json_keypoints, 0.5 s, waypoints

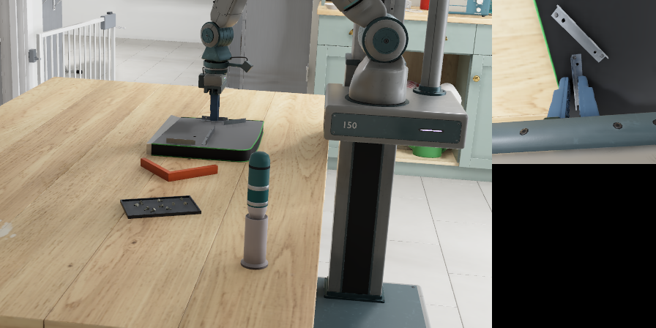R -17 -430 45, 0 0 -100, 100 -1 0, 10. Base. Camera 2161 -149 581, -95 -8 -29, -10 99 4
{"arm": {"points": [-17.0, -430.8, 165.0, -32.1, -430.1, 45.0, -2.1, -430.4, 45.0]}, "base": [0.0, 0.0, 0.000]}

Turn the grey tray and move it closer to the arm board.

{"arm": {"points": [-16.8, -430.2, 193.4, -32.1, -429.8, 73.5, -2.1, -430.2, 73.4]}, "base": [-0.1, 0.0, 0.000]}
